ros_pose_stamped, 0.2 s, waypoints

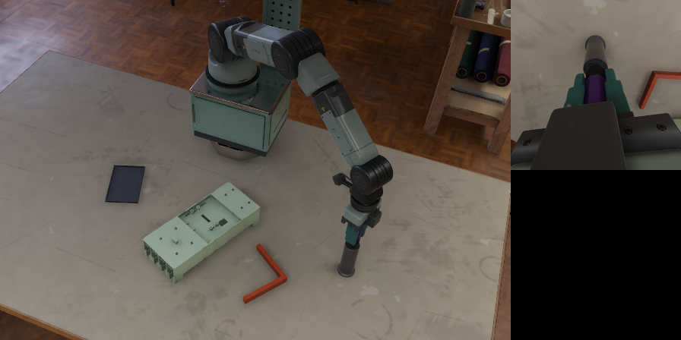R 360 463 157, -1 -1 -100, 94 -34 0, 27. Camera 1345 531 1347, -66 -23 -72, -37 93 4
pose: {position: {x: 0.3604, y: 0.4625, z: 0.1566}, orientation: {x: 0.820, y: 0.573, z: -0.005, w: 0.001}}
gripper: {position: 0.0268}

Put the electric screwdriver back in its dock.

pose: {position: {x: 0.3610, y: 0.4633, z: 0.1546}, orientation: {x: 0.823, y: 0.568, z: 0.001, w: 0.000}}
gripper: {position: 0.0438}
